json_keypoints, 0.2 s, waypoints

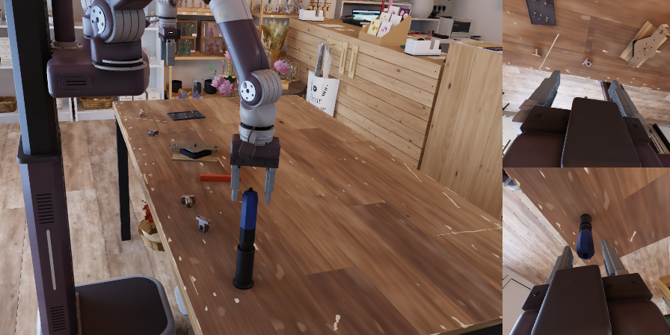R 266 -594 984, 0 1 -100, 93 -37 0, 56. L 302 398 1053, 0 -1 -100, 1 -100 1, 94. Base. Camera -76 -1390 1426, 36 84 -40, 93 -36 7
{"right": {"points": [266.2, -595.2, 1103.7, 230.6, -580.2, 983.9, 301.4, -608.5, 983.6]}, "left": {"points": [302.8, 398.9, 1173.3, 302.6, 341.3, 1053.6, 301.8, 455.3, 1053.0]}, "base": [0.0, 0.0, 0.000]}

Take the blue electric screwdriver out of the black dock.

{"right": {"points": [266.8, -595.4, 1072.5, 231.4, -581.0, 952.6, 302.3, -609.3, 952.5]}, "left": {"points": [303.7, 397.8, 1173.4, 302.8, 340.9, 1053.3, 302.0, 454.9, 1053.4]}, "base": [0.0, 0.1, 0.000]}
